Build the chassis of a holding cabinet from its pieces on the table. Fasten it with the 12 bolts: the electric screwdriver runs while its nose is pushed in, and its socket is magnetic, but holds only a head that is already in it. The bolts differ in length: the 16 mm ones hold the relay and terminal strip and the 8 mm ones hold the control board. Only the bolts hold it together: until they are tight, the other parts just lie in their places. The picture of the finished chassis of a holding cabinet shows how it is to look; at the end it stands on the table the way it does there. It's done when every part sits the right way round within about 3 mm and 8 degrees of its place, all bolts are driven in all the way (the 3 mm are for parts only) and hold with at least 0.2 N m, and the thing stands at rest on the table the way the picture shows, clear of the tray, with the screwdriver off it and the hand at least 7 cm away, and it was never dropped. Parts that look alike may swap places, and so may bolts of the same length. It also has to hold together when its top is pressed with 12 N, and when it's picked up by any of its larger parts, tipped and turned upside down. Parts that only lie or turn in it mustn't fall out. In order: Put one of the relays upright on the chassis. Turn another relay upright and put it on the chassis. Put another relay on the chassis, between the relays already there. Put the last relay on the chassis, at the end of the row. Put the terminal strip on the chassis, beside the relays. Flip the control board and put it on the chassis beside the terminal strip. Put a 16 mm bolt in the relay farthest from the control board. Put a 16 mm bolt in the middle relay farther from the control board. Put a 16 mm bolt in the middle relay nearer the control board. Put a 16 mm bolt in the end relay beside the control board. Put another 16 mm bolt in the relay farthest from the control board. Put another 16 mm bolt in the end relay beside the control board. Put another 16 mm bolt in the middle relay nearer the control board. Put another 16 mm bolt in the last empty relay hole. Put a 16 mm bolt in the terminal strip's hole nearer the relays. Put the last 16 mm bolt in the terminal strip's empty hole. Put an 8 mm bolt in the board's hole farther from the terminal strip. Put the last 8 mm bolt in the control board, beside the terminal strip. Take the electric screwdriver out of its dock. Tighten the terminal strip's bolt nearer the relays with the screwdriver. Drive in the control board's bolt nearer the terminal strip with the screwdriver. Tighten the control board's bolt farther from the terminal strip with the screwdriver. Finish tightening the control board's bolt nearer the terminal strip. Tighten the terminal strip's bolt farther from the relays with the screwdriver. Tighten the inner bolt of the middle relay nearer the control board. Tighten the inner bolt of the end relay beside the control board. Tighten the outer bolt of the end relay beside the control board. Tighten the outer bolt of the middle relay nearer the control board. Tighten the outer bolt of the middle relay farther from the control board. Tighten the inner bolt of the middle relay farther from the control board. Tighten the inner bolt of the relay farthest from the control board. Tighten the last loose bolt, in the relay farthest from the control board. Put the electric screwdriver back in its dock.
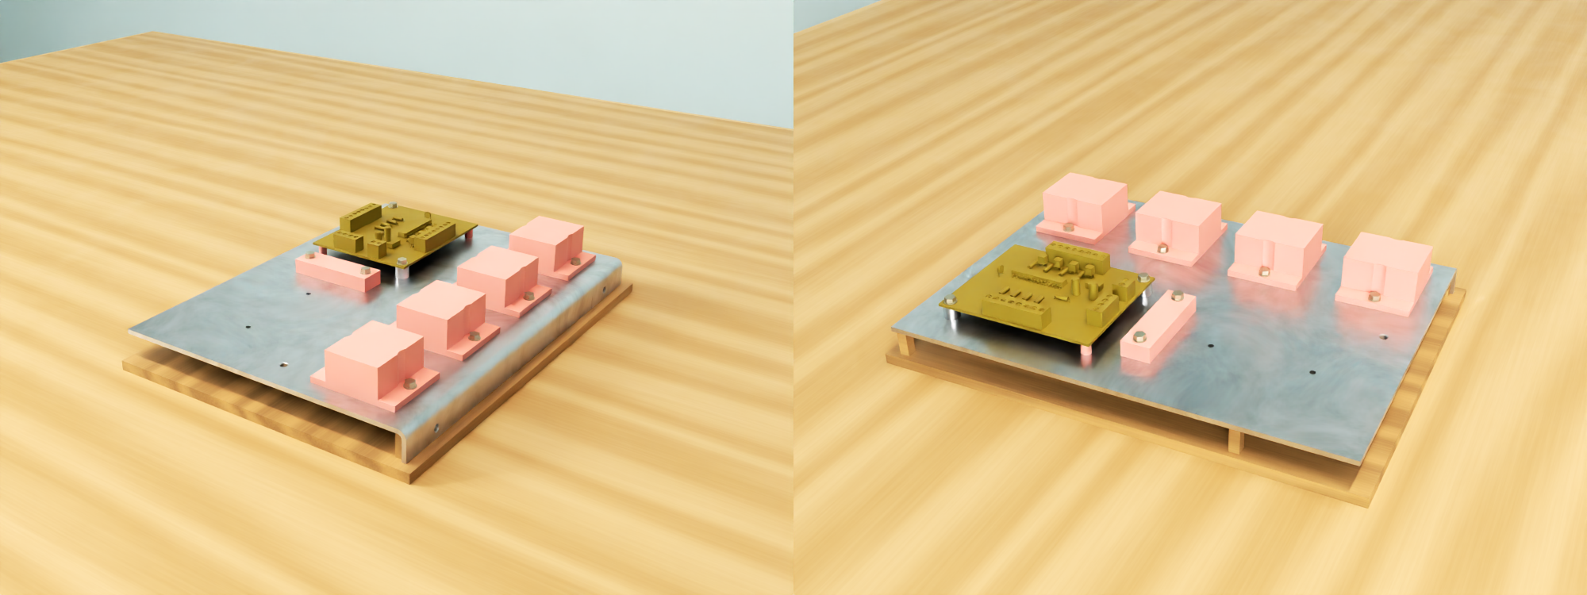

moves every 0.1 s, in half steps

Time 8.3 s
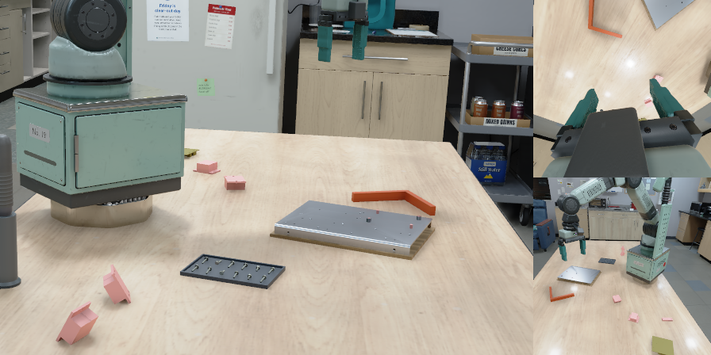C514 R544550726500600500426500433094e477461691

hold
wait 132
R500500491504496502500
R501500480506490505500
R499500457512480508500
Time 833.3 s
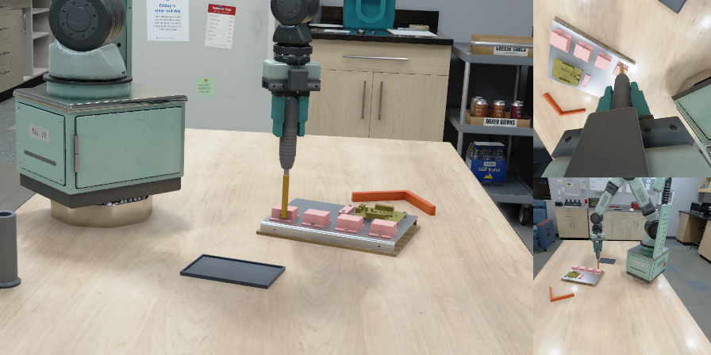C514 R515576645500600501404500470031e470450657

hold
hold
hold
R499498502
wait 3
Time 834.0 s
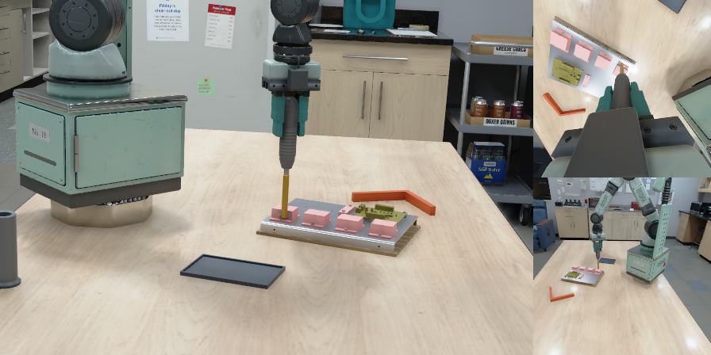C514 R515576646500600501404500470031e470450657

hold
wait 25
R497498501
hold
R497498501
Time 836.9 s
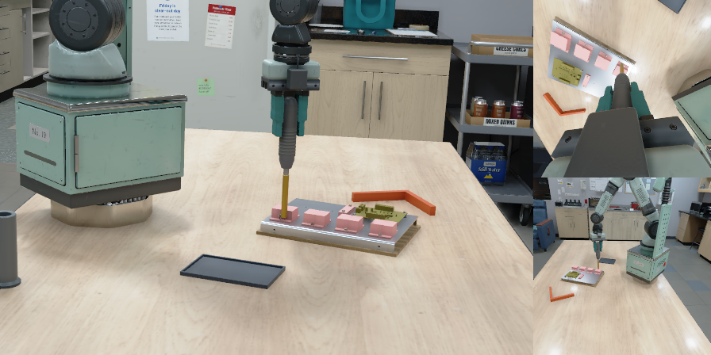C514 R515576646500600501404501470031e470450657

R496498500
hold
R496500498
hold
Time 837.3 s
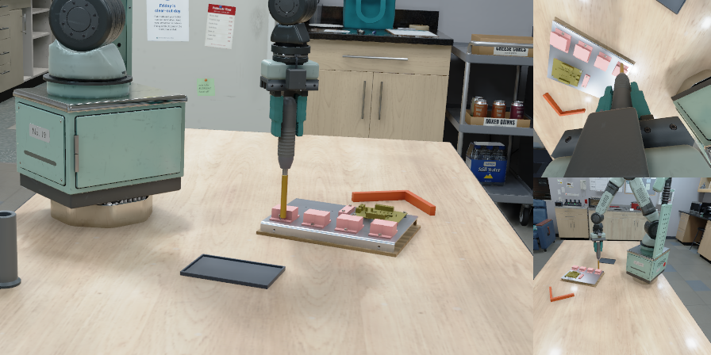C514 R515576645500600501404501471031e470450657

hold
R499498502
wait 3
R500498500
R505498498503500504500
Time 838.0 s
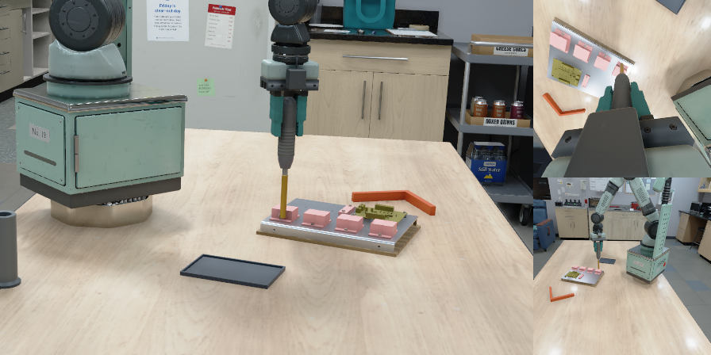C514 R515576645500600501404501470031e470450657

R506498496
R505494498
R503486499
R501480498
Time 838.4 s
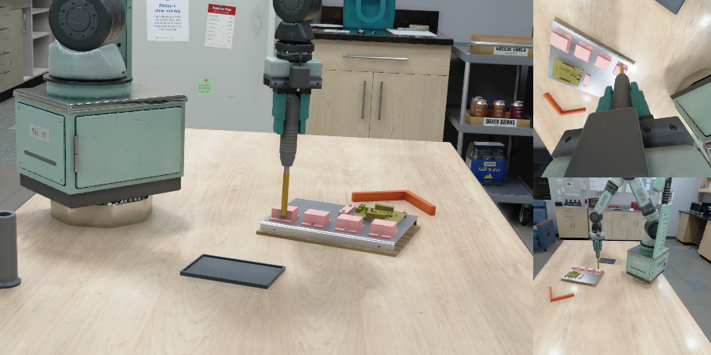C514 R516574645499600502404499470031e470450657

R501478498
R501480498
R500486500
hold
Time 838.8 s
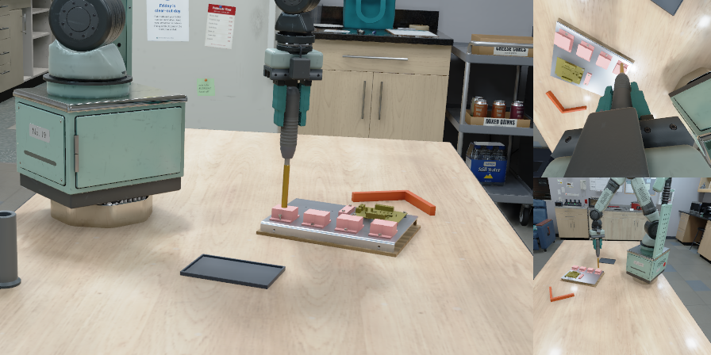C514 R516571645499600502404499470031e467449657

hold
hold
R501500498
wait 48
R493498505497500496500
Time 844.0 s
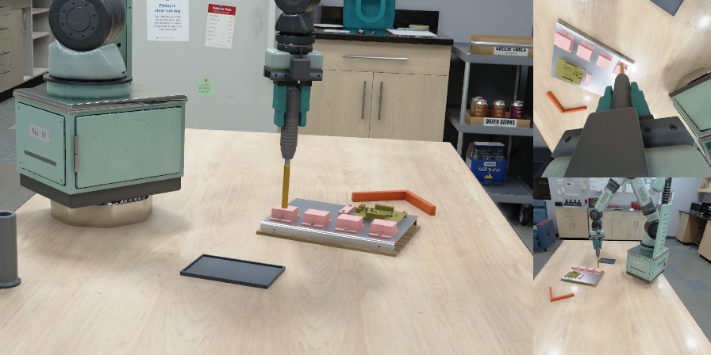C514 R516571644499600502404499470031e467449657

R482498513493500492500
R473500513493500487500
R471502512494500486500
R473506513494500486500
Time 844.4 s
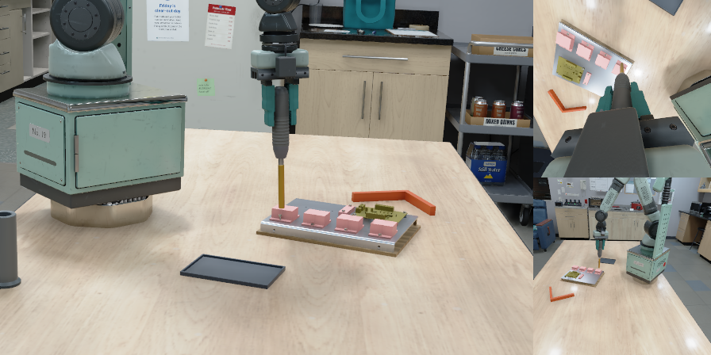C514 R511572647508600497405506470031e462446660

R484512510496500491500
R491512504498500495500
R496510503
R499506502
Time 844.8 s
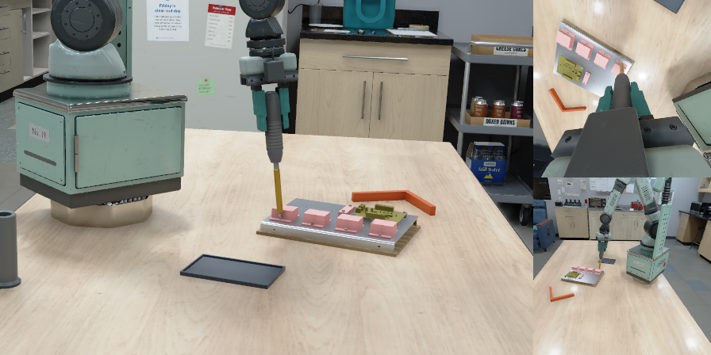C514 R508574649513599495405511470031e461445661

R501504503
R502504501
R500502500
R500502500
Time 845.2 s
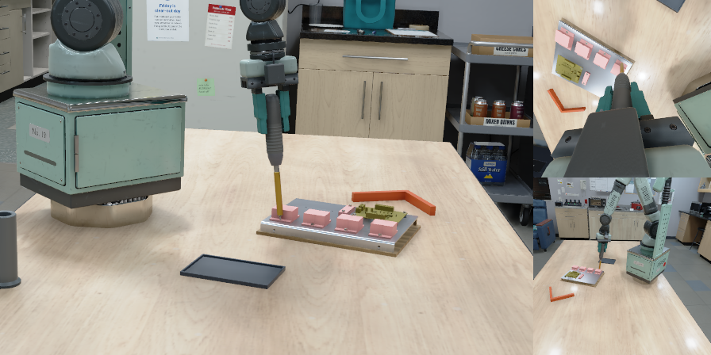C514 R509575649512599495405510470031e463446661

R500502500
R500502500
hold
hold
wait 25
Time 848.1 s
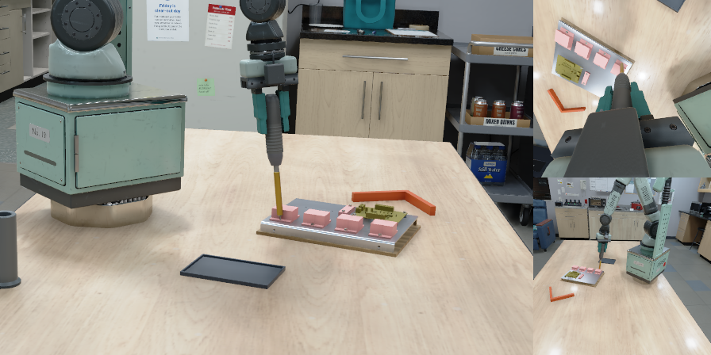C514 R509576649512599495405510470031e463446661

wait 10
R500500500
R497500501
hold
R497502501
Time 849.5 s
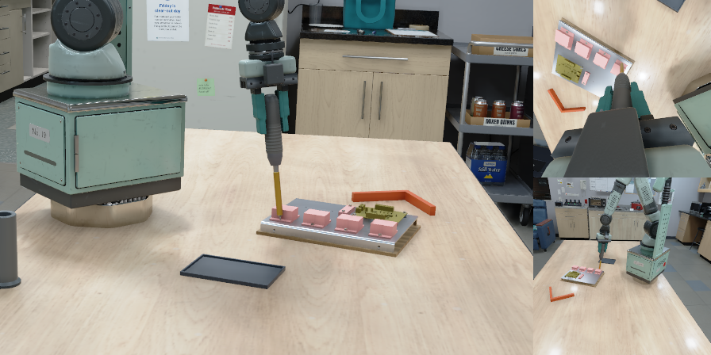C514 R508576649513599495405511470031e462446661

R500504500
R500506500
R500508500
hold
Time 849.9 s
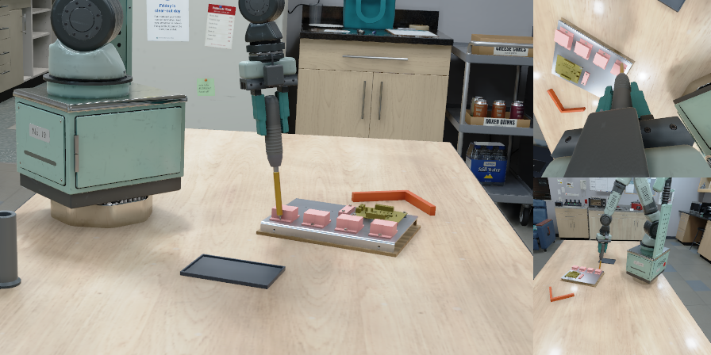C514 R508576649513599495405511470031e463446661

hold
hold
hold
hold
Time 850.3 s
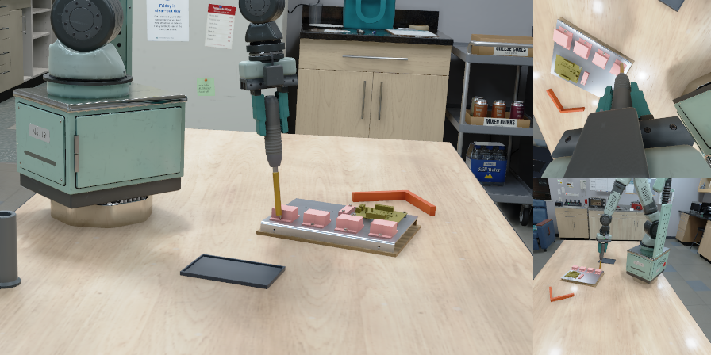C514 R508576649512599495405510470031e463446661

hold
hold
hold
hold
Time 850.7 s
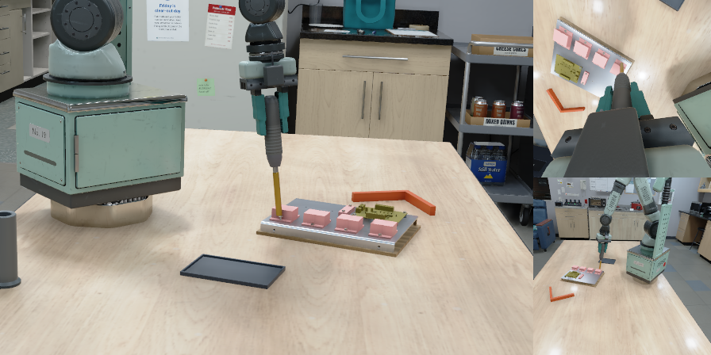C514 R508576649512599495405510470031e463446661

hold
hold
hold
hold
